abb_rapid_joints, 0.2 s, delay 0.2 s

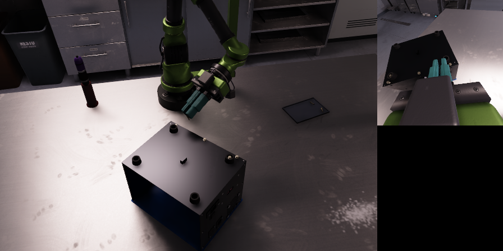R joints -3 5 31 129 -97 86 104, 360 3 994, 51 -73 -46, -82 -57 0, 8. Camera 1039 -63 1587, -72 7 -69, 13 99 -4
MoveAbsJ [-2.9,4.6,31.2,128.6,-97.2,86.4,104.4], vmax, fine, tool0;
g_MoveTo 8.3;

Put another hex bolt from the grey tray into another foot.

MoveAbsJ [0.4,13.5,29.6,121.6,-106.9,103.3,102.3], vmax, fine, tool0;
g_MoveTo 0.0;
